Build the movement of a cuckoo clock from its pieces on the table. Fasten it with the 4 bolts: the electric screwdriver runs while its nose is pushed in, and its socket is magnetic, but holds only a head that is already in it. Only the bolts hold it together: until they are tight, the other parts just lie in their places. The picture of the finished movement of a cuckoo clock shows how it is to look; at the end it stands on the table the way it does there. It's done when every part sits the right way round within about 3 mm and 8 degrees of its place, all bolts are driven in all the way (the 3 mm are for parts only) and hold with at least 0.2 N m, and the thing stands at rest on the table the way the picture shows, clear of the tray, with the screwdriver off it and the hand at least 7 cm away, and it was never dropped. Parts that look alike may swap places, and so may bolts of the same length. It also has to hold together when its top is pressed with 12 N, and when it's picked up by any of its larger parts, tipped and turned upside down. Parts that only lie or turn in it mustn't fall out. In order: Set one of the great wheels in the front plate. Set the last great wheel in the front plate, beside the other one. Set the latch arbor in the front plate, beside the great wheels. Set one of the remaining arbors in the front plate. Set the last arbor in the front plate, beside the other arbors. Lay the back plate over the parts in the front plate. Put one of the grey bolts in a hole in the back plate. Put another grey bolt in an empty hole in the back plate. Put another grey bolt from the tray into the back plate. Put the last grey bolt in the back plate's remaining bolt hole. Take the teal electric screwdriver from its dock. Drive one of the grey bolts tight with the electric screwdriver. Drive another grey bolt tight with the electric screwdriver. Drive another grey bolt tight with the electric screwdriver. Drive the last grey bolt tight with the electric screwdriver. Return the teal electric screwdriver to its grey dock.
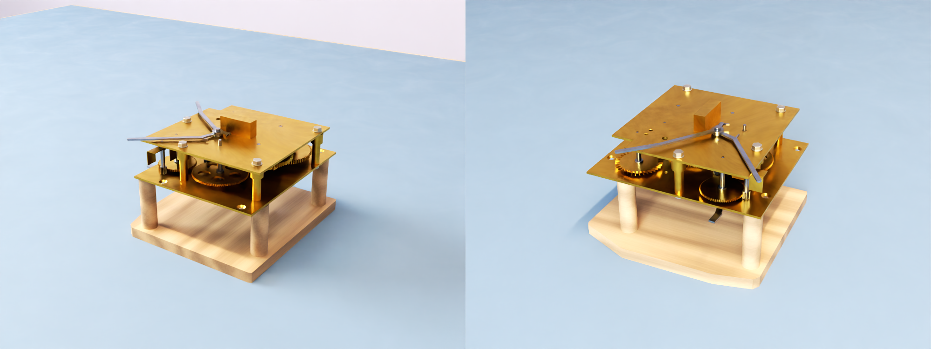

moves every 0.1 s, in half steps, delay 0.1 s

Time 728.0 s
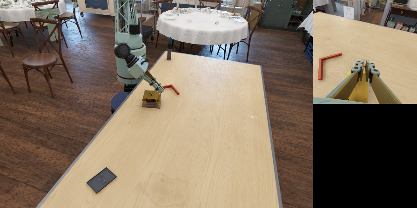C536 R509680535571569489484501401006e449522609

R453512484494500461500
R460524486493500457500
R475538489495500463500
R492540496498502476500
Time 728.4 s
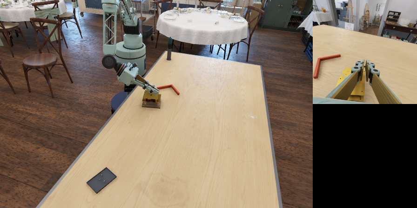C536 R502685532587548487485501401006e435538597

R500526500498502488500
hold
hold
hold
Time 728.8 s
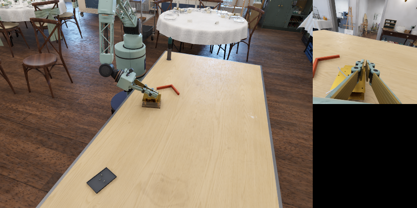C536 R501688533589543486484501401006e433543594

hold
hold
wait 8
R500504500
R499508498
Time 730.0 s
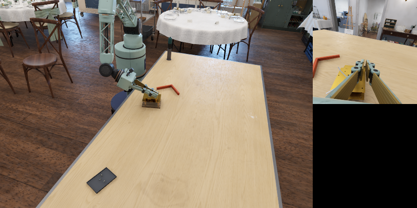C536 R502688532589543486484501401006e433543594

R499512498
R500510500
hold
hold
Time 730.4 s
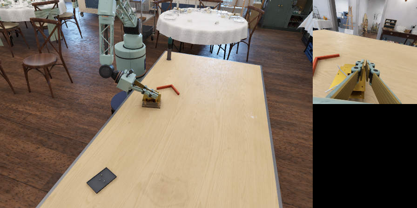C536 R501690532589543486484501401006e432545592

hold
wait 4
R504504499
R509504498
hold
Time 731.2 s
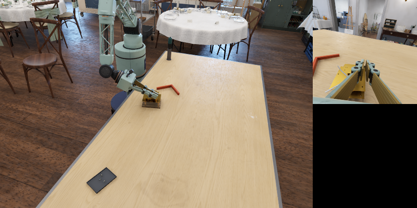C536 R502690532589543486484501401006e433545593

hold
R503500500
hold
hold
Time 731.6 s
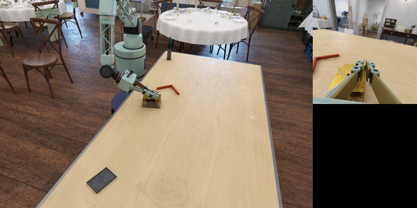C536 R502690532589544486484501401006e433545592

hold
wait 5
R500502500499500496500
R498502501499500490500
R497502500500500487500
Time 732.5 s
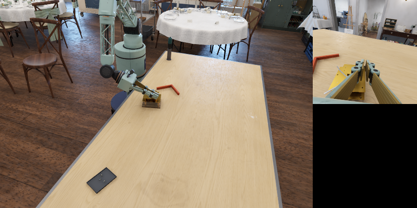C536 R502690532590542486484501401006e432546591

R497502500498500491500
R498502501499500496500
hold
hold
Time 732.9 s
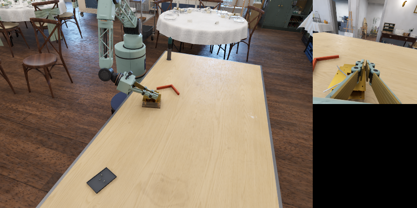C536 R502691532592537485484501401006e431549590

hold
hold
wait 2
R500500500500498500515
R500500500500498500507
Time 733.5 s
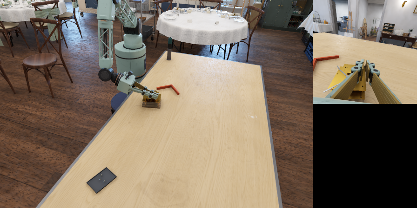C536 R502691532592537485484501401006e431549590

R500500500500500500500
hold
hold
hold
